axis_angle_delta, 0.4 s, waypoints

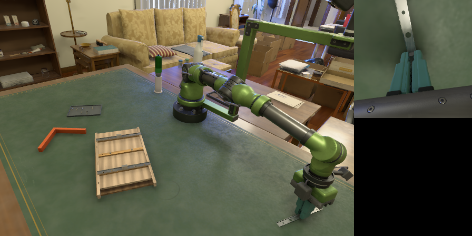R 160 605 779, 1 7 -100, 37 93 7, 7. Camera 721 629 1331, -60 -60 -53, -73 69 5

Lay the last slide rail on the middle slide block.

position: 5.2 -12.1 6.1; rotation: -0.78 0.29 -0.56 1.3; gripper: 0.0
